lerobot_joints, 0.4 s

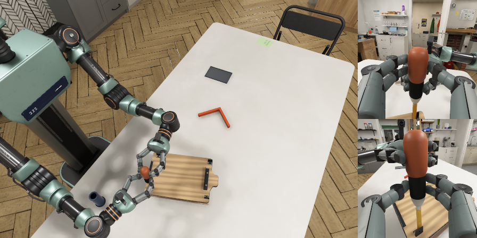R joints 36 5 60 92 -82 4, 644 -51 215, 18 98 -2, 98 -18 3, 22, tips 0 -20 144, 12 20 146, -12 19 146. L joints 37 -5 64 85 -78 11, 644 -37 262, 16 -99 2, -99 -16 0, 28, tips 0 23 145, 12 -21 146, -12 -22 146. Torso joints 671. Base. Camera 949 -234 1088, -32 46 -83, 86 51 -5
{"right_j1.pos": 35.8, "right_j2.pos": 4.9, "right_j3.pos": 60.4, "right_j4.pos": 91.8, "right_j5.pos": -81.9, "right_j6.pos": 4.5, "right_grip.pos": 18, "right_thumb_x.pos": 0.0, "right_thumb_y.pos": -20.0, "right_thumb_z.pos": 144.2, "right_index_x.pos": 11.5, "right_index_y.pos": 19.7, "right_index_z.pos": 146.1, "right_middle_x.pos": -11.5, "right_middle_y.pos": 19.4, "right_middle_z.pos": 145.8, "left_j1.pos": 37.5, "left_j2.pos": -5.2, "left_j3.pos": 63.9, "left_j4.pos": 85.1, "left_j5.pos": -78.4, "left_j6.pos": 10.9, "left_grip.pos": 22, "left_thumb_x.pos": 0.0, "left_thumb_y.pos": 23.3, "left_thumb_z.pos": 144.7, "left_index_x.pos": 11.5, "left_index_y.pos": -21.5, "left_index_z.pos": 146.2, "left_middle_x.pos": -11.5, "left_middle_y.pos": -21.6, "left_middle_z.pos": 146.1, "t1.pos": 671.2, "forward.pos": 0.0, "left.pos": 0.0, "turn_left.pos": 0.0}

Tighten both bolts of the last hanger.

{"right_j1.pos": 36.2, "right_j2.pos": 4.9, "right_j3.pos": 59.2, "right_j4.pos": 91.9, "right_j5.pos": -82.0, "right_j6.pos": 3.6, "right_grip.pos": 6, "right_thumb_x.pos": 0.0, "right_thumb_y.pos": 10.3, "right_thumb_z.pos": 128.4, "right_index_x.pos": 11.5, "right_index_y.pos": -7.2, "right_index_z.pos": 134.1, "right_middle_x.pos": -11.5, "right_middle_y.pos": -6.4, "right_middle_z.pos": 134.8, "left_j1.pos": 37.5, "left_j2.pos": -5.1, "left_j3.pos": 63.5, "left_j4.pos": 85.3, "left_j5.pos": -78.4, "left_j6.pos": 10.3, "left_grip.pos": 10, "left_thumb_x.pos": 0.0, "left_thumb_y.pos": -8.4, "left_thumb_z.pos": 128.9, "left_index_x.pos": 11.5, "left_index_y.pos": 4.9, "left_index_z.pos": 135.8, "left_middle_x.pos": -11.5, "left_middle_y.pos": 5.7, "left_middle_z.pos": 134.3, "t1.pos": 671.3, "forward.pos": 0.0, "left.pos": 0.0, "turn_left.pos": 0.0}
